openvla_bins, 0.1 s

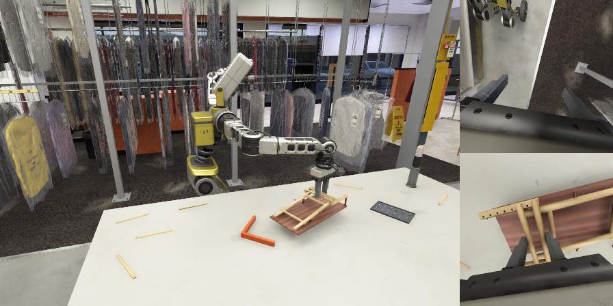R 382 168 1063, 2 94 34, -81 22 -55, 37. L 144 -463 1922, 1 94 34, -26 -32 91, 110. Base. Camera 630, -2 -94 -34

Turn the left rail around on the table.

124 128 129 128 115 123 0 128 128 128 128 128 128 255 128 128 128
